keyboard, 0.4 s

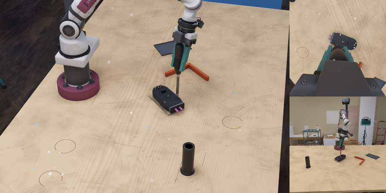R 112 973 1469, -19 96 -18, -69 0 72, 32. Camera 1160, -1 60 80, 100 1 0

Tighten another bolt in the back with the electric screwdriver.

> d1 f5 w2 x32
